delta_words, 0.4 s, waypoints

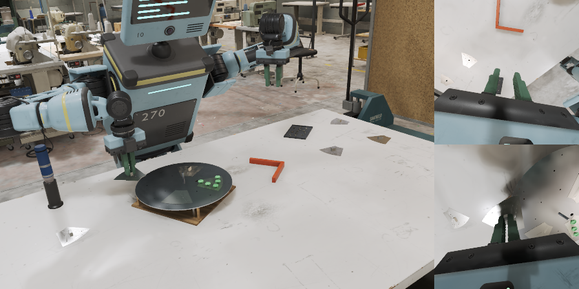R -294 517 1048, 0 100 0, 81 0 58, 7. L 184 359 1387, 1 100 0, -88 1 47, 30. Base. Camera 645, -2 39 92, 100 6 0

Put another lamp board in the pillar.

R right 56 down 6 away 48 ccw 22 close 6 L down 1 near 1 tipaway 0 B500500500
